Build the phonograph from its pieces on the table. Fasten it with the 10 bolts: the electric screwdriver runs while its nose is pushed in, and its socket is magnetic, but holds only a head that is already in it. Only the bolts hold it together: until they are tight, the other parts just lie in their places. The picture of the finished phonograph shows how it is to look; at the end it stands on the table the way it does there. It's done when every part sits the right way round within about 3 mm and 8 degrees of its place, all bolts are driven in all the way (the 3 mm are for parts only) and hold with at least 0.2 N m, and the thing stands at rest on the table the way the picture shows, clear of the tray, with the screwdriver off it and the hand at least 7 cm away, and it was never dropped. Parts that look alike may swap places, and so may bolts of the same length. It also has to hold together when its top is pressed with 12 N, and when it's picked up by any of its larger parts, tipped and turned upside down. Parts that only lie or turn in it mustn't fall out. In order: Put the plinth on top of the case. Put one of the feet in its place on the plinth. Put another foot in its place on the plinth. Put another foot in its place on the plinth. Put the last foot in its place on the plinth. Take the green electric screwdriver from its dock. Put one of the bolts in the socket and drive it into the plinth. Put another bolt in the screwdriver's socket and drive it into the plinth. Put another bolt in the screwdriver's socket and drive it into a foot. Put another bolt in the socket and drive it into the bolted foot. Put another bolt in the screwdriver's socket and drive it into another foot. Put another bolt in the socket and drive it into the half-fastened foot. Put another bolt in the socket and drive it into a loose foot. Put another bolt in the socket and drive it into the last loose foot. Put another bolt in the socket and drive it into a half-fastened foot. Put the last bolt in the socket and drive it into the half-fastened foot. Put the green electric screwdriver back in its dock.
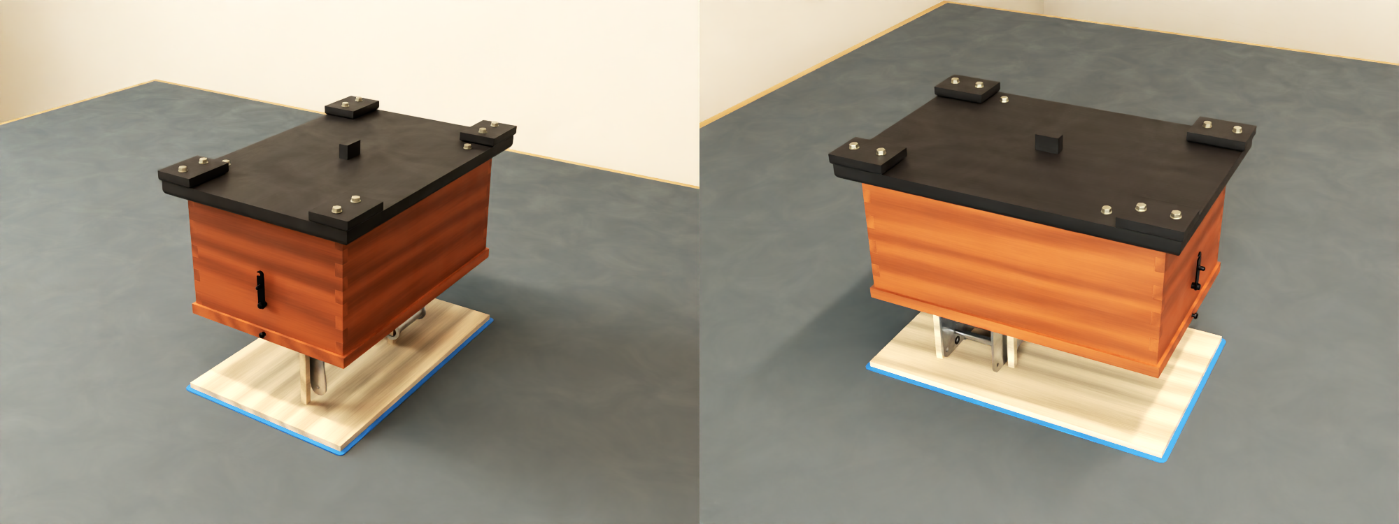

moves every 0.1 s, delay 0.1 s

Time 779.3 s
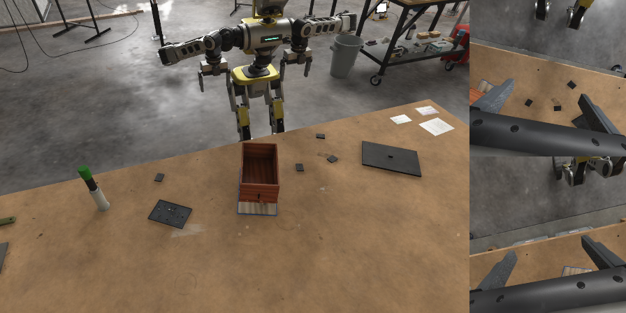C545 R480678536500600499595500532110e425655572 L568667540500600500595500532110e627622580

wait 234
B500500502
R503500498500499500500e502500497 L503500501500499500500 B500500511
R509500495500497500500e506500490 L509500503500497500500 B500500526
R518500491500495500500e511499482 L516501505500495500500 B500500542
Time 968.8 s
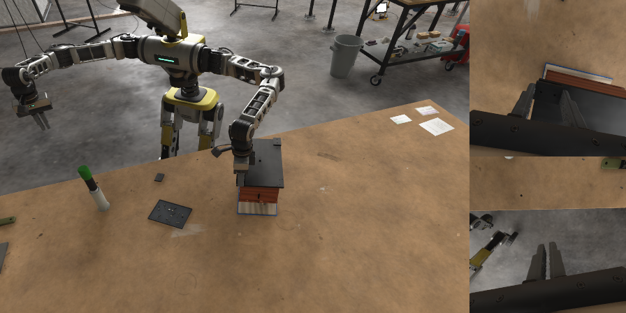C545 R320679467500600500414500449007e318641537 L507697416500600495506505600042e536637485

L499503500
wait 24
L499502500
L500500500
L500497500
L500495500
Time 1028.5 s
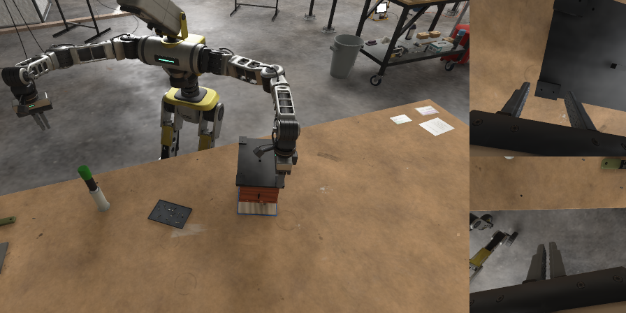C545 R320679467500600500414500449007e319641537 L538692414499600500506500600060e537637486

L455487502500499506500
L451490503500499506500
L450492503499499507500
L449492503499499508500
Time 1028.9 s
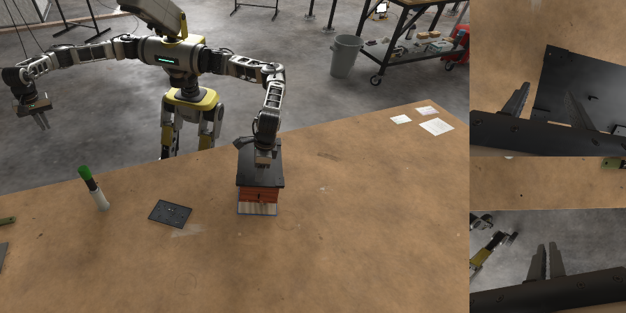C545 R320679467500600500414500449007e319641537 L518686415490600500505501600060e537635486

L449492503500499509500
L449494501500499509500
L449497500500499510500e491496493
L449499501500499510500
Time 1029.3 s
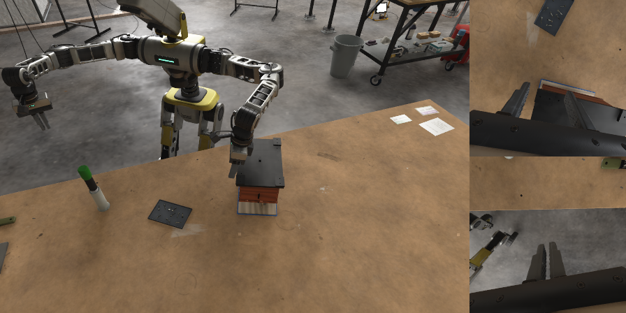C545 R320679467500600500414500449007e319641537 L496683416478597499503502600060e535634484

L448500502500499510500
L448503503500499511500
L449504503499499511500
L450504502499498511500
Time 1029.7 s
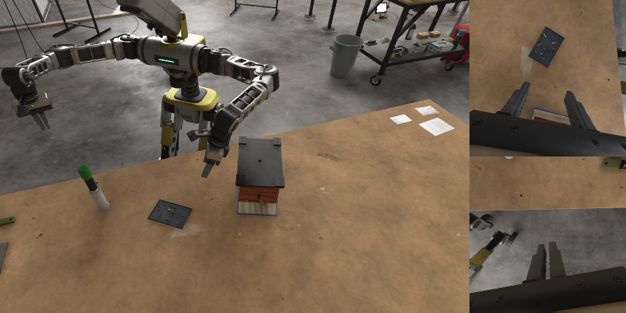C545 R320679467500600500414500449007e319641537 L473684417463593499501502600060e530634481

L449505501500498511500
L449505501500499511500e486502489
L449505502500499511500
L449505502500499511500
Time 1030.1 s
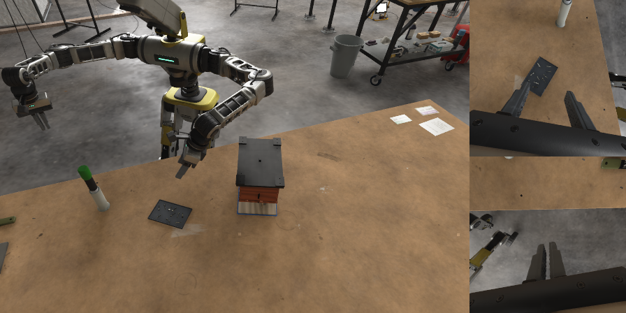C545 R320678467500600500414500449007e318640537 L450685418448586497498502600060e525636476

L448506501500499511500
L448505501499499510500
L449505502499499509500
L449505502500499509500e474506489
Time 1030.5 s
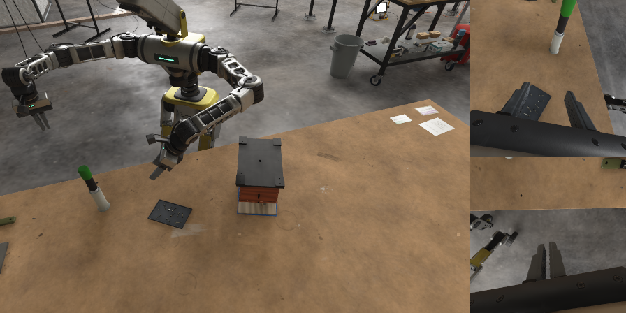C545 R320679467500600500414500449007e318640537 L427688419436577497497502600060e516639471

L449506502500499509500
L450506502500499508500
L451506503500499507500
L452506502500499506500
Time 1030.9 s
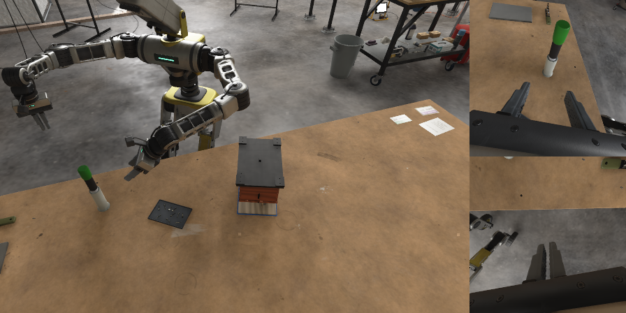C545 R320679467500600500414500449007e318640537 L405691420427568496495500600060e504643467

L452506502500500506500
L455508501499500505500
L461513499499499503500
L470514499500499502500
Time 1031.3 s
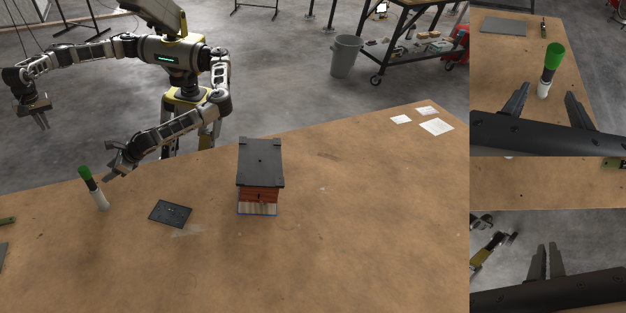C545 R320679467500600500414500449007e318640537 L385694421422562496495500600060e488648464

L480513499
L489509499
hold
hold
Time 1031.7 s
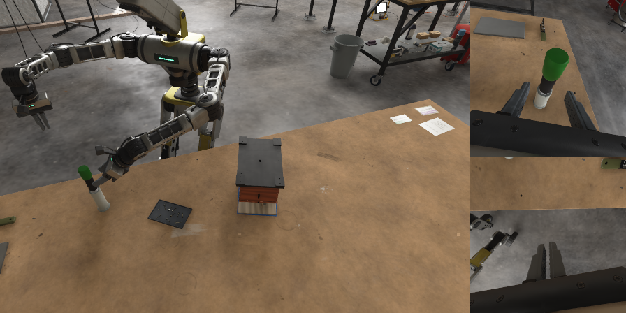C545 R320679467500600500414500449007e318640537 L377699421421562496494499600060e478653465

hold
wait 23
L499501500
L494506500
L488511500
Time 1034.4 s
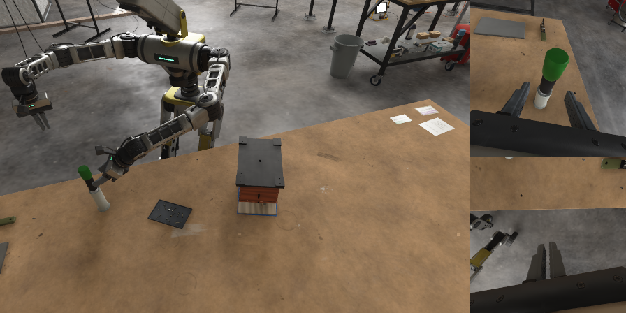C545 R320679467500600500414500449007e318640537 L377699421421562496494500600060e478653465

L486512499
L487510499
L489509499
L489509499
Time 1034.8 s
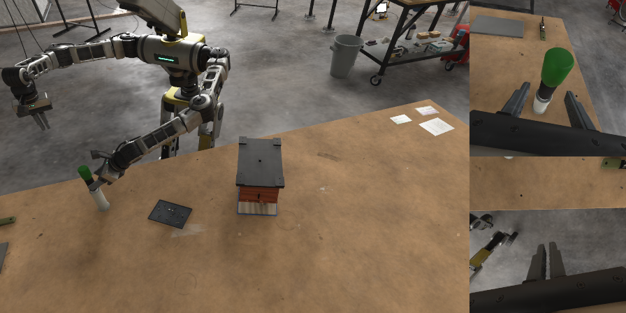C545 R320679467500600500414500449007e318640537 L371704421421562496494499600060e471657467

L489509499
L489508499
L490508499
L492507499
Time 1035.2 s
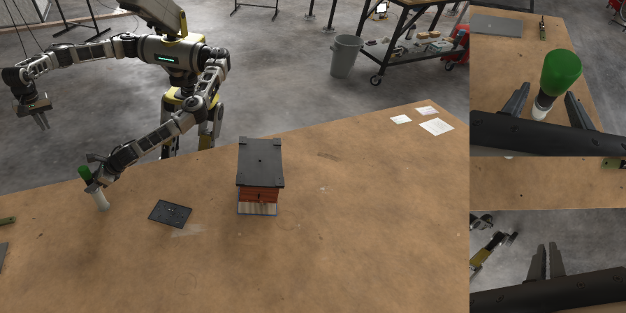C545 R320679467500600500414500449007e318640537 L367707420421561496494499600060e464660469

L495503499
hold
hold
L501501500500500500460
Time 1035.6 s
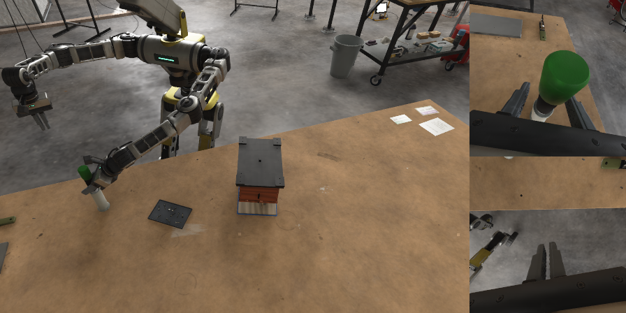C545 R320679467500600500414500449007e318640537 L364709420421561496494500600060e459661471

L500500500500500500460
L500500500500500500460
L500500499500500500471
hold
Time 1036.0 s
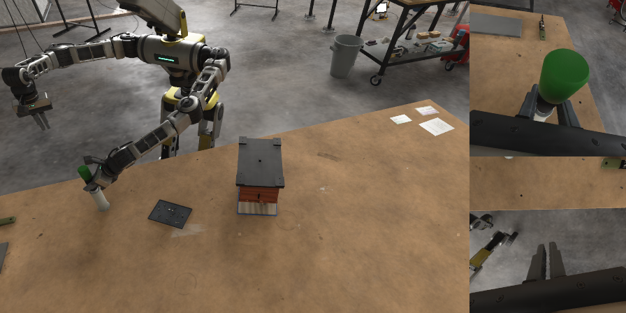C545 R320679467500600500414500449007e318640537 L364709420421562496494499600029e460661471

hold
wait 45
L500497499
L500489500
L500478500
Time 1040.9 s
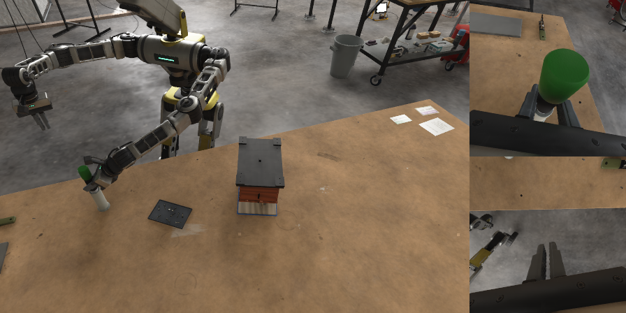C545 R320679467500600500414500449007e318640537 L364709420421562496494499600029e459661471

L501469500
L500466500
L500464500
L500464501
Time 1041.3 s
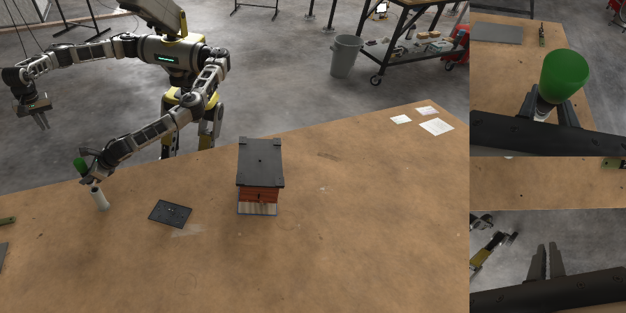C545 R320679467500600500414500449007e318640537 L365697420421562496494500600029e463654469

L500463501
L500463501
L501464502
L505466504500499500500e510476499
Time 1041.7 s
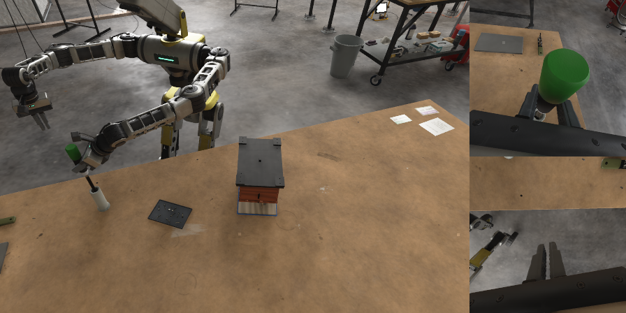C545 R320679467500600500414500449007e318640537 L364682420421562496494499600029e464645467

L513466508500497500500
L522467512500493500500
L529469516500490499500
L533472518500489499500
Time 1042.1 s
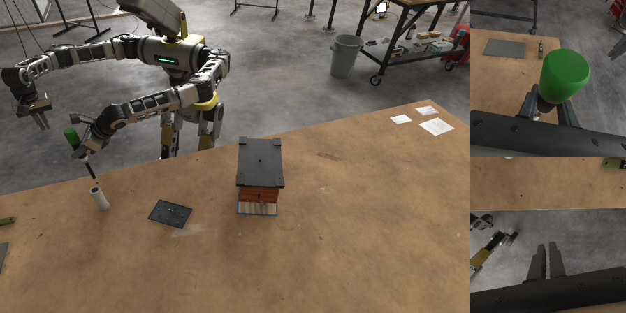C545 R320679466500600500414500449007e319641537 L370667423422562491488500599029e474633467

L534472518500487500500
L534472518500485500500
L534472519501485500500
L533472519501487500500e526456530
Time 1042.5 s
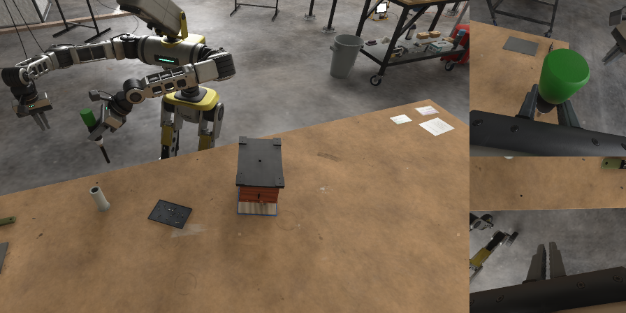C545 R320679467500600500414500449007e319641537 L385655431426562475469500595029e492614472

L531473518500489500500
L527476516500491500500
L520482512500494500500
L513488507500497500500
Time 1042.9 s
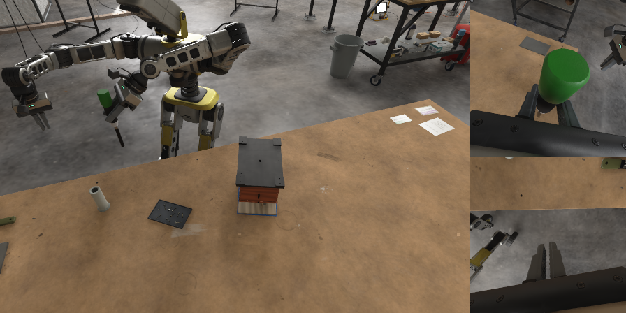C545 R320679467500600500414500449007e318641537 L398644439430562463453499588029e503598485

L506494502
hold
hold
hold
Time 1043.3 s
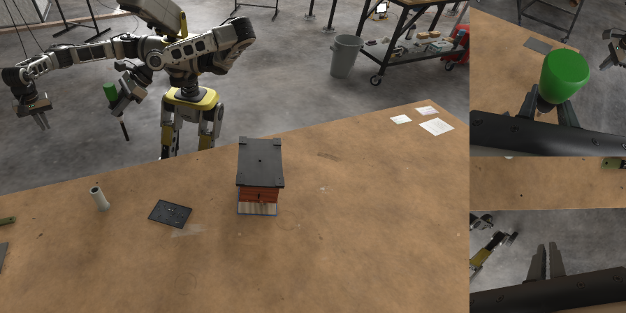C545 R320679467500600500414500449007e318641537 L402641441431562461450499587029e506596488

L500499500499499500500
B500500501
R501500499 L502499500 B500500506
R506500494500498500500 L507499499500499500500 B500500516
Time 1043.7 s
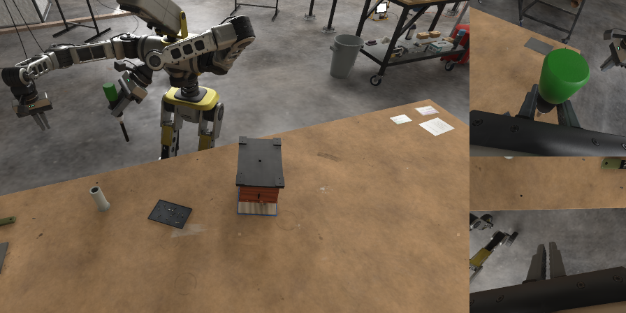C545 R320679466500600500414500449007e318641537 L402641440432561460450500586029e506596488

R512500487500497500500 L515499497500497500500 B500500528
R517499483500496500500 L520500496500496500500 B500500538
R519499483500495500500 L522500496500496500500 B500500547
R518500485500495500500 L521499498500496500500 B500500556
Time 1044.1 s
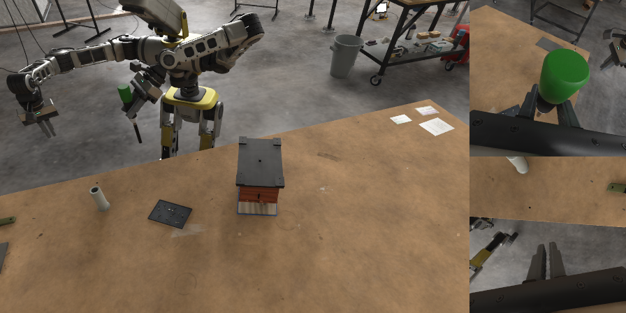C545 R333679453500600500420500440007e325640523 L417641437437561453440500580029e516596496

R518500487500496501500 L519499499500495500500 B500500564
R517499489499497501500 L517499501500496500500 B500500569
R515500492499497500500 L514499502500497500500 B500500573
R511500495 L511499502500498500500 B500500576
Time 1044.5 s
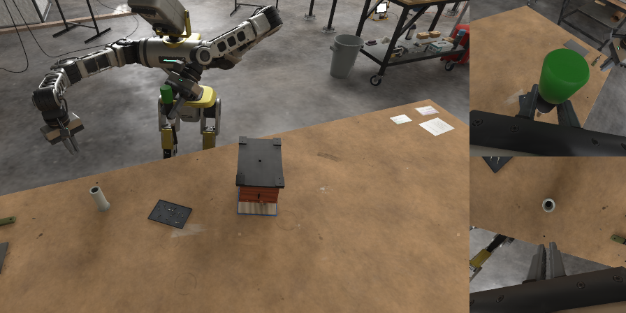C545 R365679431499600500438500421007e343639498 L451641436451561438422500562029e533596516

R509500497500498500500 L508500502500498500500 B500500578
R506500498 L506499502 B500500578
B500500576
R498500500 L499499500 B500500573
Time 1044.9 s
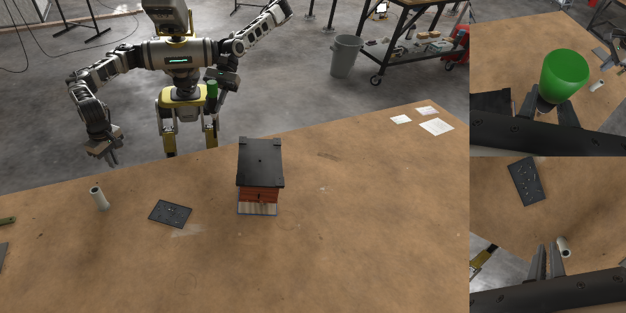C545 R405679417500600500461500408007e367639476 L486641445468561427408500540029e545597543

R494500501500501500500 L495500498 B500500568
R490500501500502500500 L492499496500502500500 B500500561
R487500501500502500500 L490499494500503500500 B500500554
R483500500500503500500 L488499493500503500500 B500500545
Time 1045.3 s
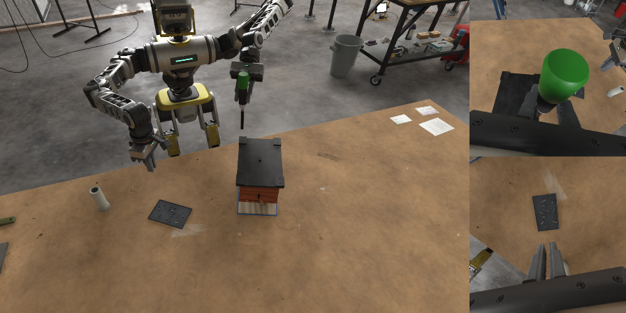C545 R435679413499600500480500402007e386639464 L510641457483561423402500521029e548597564

R481500500500504499500 L485499491500503500500 B500500536
R477500500500504499500 L484499489500504500500 B500500525
R475500499500504500500 L483499488500505500500 B500500514
R475500499500505500500 L482499488500504500500
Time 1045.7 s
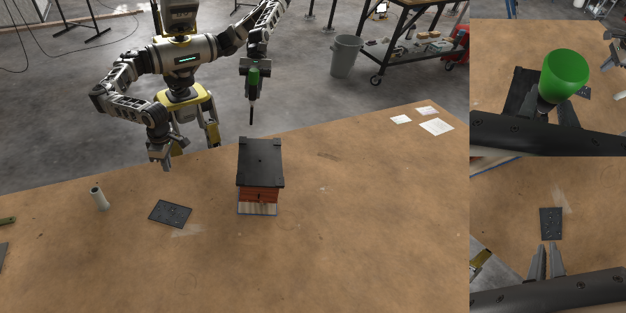C545 R445679413500600500486500401007e391640458 L516641461488562422401500515029e547597571

R477500499500504500500 L483499489500504499500
R482499500500503500500 L487499492500503500500e495498490
R491499500 L494499496
L499499499499501500500
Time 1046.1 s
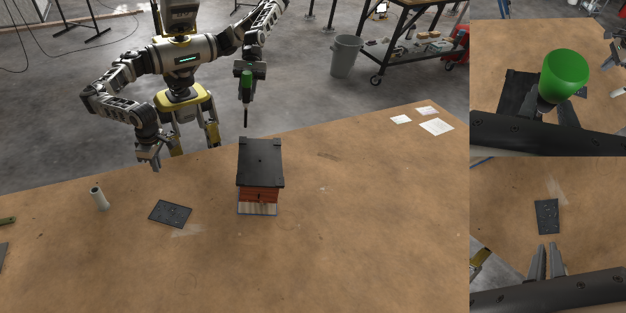C545 R436679413500600500481500402007e383641459 L510641457484562423402500520029e544596566

hold
hold
R499500501
hold
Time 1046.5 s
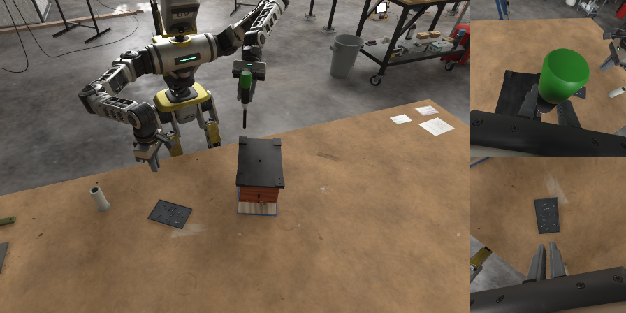C545 R436679413500600500480500402007e383641459 L510641457484561423402500521029e544596566

R499500500
R500500500
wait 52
R499506501500495500500 L495501498500496500500e493495495
R499514502500488500500 L489504494501491500500
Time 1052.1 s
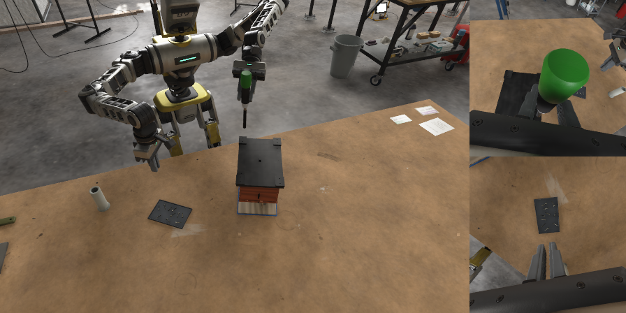C545 R436679413500600500480500402007e382641459 L510641457484561423402500521029e544596566

R498523502500480500500 L483507491502485500500e466477483
R497530503500473500500 L480508491502479500500e458477478
R497530503500468500500 L480508491500475500500e460485474
R497527503500467500500 L481507491498475500500e466494471
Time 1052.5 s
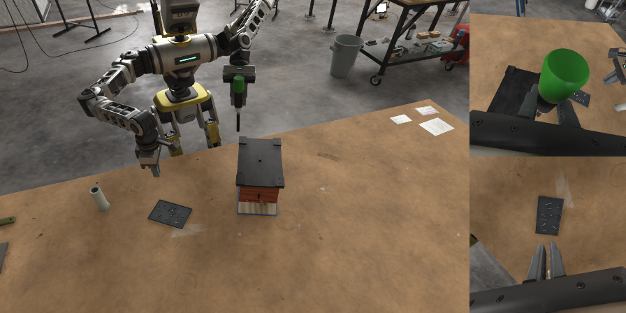C545 R435688414499600500509500400007e380645459 L504644453501563423400500499029e531588559

R498525503500467500500 L484506492498481501500e476501474
R498524502501466500500 L487504494499488501500
R498522502501466499500 L492502497499494500500
R498522502500466499500
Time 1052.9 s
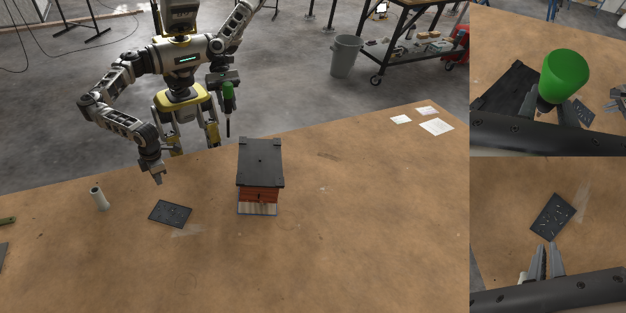C545 R434700415499600500557500418007e377649460 L496647450523562425404499471029e519587549

R498522503500466500500 L500499501500499500500
R498522503500467500500
R498523503500467500500
R498525503500466500500 L499499500
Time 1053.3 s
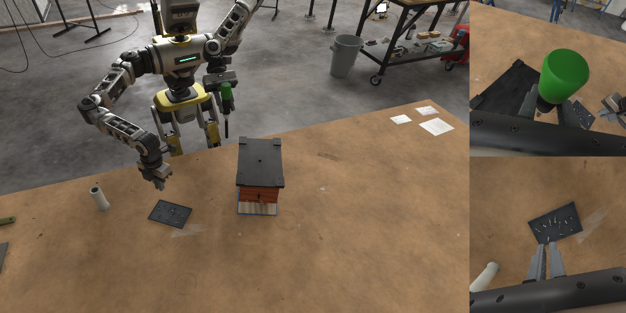C545 R433709416500600500590500456007e376653461 L496647450525562425405499468029e518587548

R499528503500466499500
R498531503500467499500
R497535503500470500500
R498536502500475500500
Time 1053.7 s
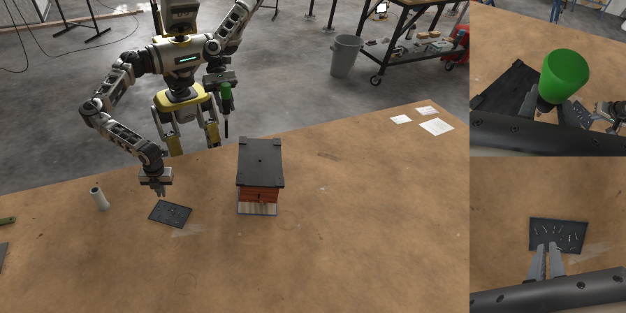C545 R432722417500600500600500506007e375658461 L495647450525562425405499468029e518587548

R499531502500485500500
R498524501
R499514501
hold
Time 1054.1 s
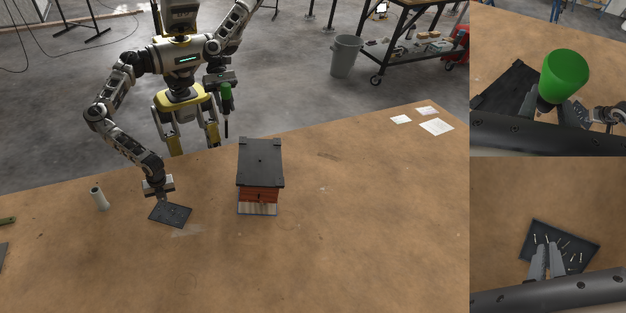C545 R431735418500600500595500530007e377663462 L495647450525562425405499468029e518587548

hold
hold
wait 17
R500501500
R500507500
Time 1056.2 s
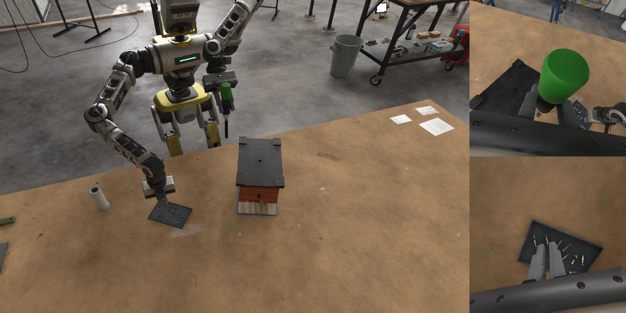C545 R431737418500600500595500530007e377664462 L495647450525562425405499468029e518587548

R500513500
R500512500
R499508500
R500507500
